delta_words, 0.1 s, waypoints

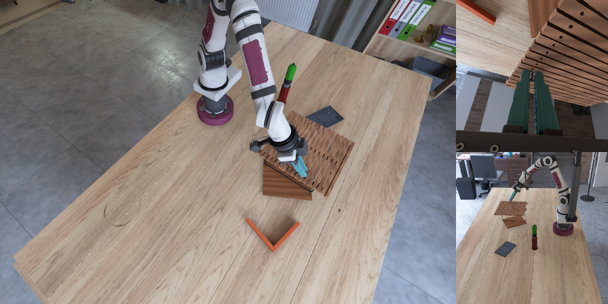R 220 530 242, 54 83 -16, 26 1 97, 6. Camera 725, 0 87 50, 100 0 0

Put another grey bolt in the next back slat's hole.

R down 4 near 1 ccw 1 close 6
